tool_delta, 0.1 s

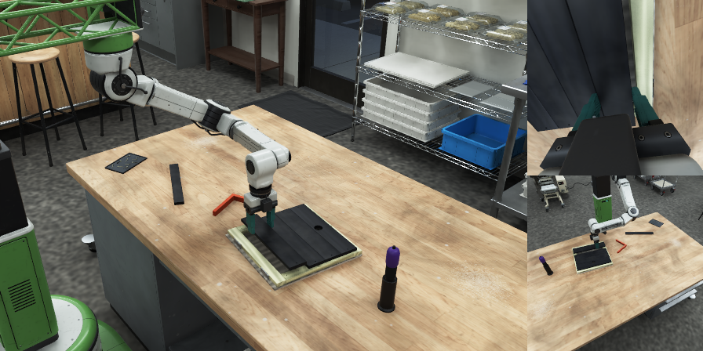R -16 1015 1473, 0 100 0, -86 0 -50, 59. Base. Camera 1077, 0 49 87, 100 1 0

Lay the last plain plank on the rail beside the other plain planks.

R500498506504500500490
